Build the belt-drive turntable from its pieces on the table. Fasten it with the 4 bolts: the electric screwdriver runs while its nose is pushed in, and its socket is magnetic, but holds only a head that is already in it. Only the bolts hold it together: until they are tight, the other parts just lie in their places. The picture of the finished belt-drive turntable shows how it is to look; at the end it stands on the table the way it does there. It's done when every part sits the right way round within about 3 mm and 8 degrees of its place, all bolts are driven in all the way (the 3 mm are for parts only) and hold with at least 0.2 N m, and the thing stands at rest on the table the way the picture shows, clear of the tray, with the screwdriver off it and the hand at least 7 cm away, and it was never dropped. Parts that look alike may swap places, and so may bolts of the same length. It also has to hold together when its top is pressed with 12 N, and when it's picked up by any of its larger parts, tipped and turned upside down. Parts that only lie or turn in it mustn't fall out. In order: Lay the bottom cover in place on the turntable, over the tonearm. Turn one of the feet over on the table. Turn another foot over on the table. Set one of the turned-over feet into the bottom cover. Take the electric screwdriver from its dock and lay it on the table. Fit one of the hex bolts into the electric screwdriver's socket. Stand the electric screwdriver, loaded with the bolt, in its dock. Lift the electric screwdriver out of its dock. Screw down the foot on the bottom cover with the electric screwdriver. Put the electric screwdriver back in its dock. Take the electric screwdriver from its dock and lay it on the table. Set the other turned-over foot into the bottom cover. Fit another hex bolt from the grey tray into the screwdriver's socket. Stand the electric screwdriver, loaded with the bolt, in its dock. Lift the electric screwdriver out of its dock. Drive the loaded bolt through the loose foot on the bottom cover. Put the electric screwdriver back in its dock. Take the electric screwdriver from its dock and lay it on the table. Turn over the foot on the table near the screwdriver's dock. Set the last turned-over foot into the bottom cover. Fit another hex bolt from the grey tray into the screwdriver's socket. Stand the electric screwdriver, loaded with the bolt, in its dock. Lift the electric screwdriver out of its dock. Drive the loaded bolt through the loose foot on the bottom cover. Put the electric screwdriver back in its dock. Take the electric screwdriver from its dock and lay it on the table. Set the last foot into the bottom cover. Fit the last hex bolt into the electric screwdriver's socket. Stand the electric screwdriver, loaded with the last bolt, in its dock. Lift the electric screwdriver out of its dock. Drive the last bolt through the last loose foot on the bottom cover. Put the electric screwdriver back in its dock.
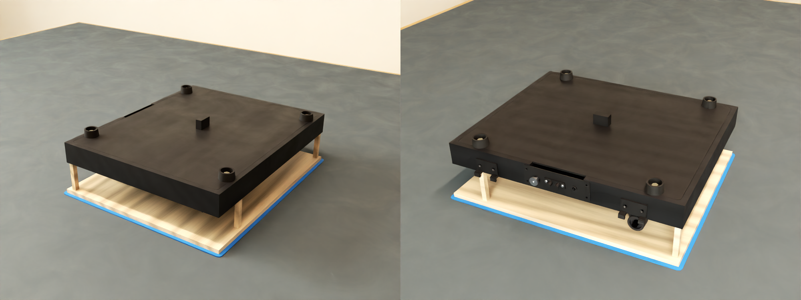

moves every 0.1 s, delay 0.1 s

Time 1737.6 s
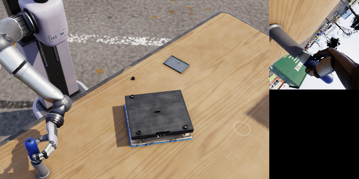C550 R418716361422514439562500421030t513519604i518562605m504562605r490562602e386660434

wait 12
Rt501515497
hold
hold
hold
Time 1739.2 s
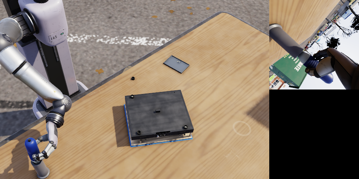C550 R418716361422514439562500421030t513519604i518562605m504562605r490562602e386660434

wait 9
Rt500511498i499493499m500497500
Rt500503500i500498500m500499500r500499500
Rt500499500i500501500m500501500r500501500
Rt500498500i500502500m500502500r500503500
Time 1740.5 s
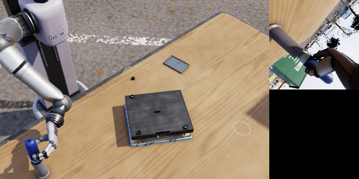C550 R418716361422514439562500421032t513517605i518562606m503562605r490562602e386660434

Rt500497500i500504500m500504500r500504500
Rt500495500i500504500m500505500r500505500
Rt500487500i500512500m500513500r500512500
Rt499480500i500518500m500520501r500516500
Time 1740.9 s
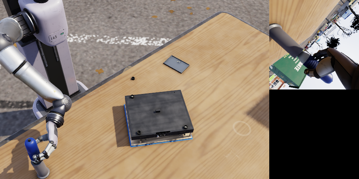C550 R418716361422514439562500421045t513511605i518569606m503569605r490569602e386660434

Rt499478498i500520498m500520500r500521500
hold
Rr499508499
hold
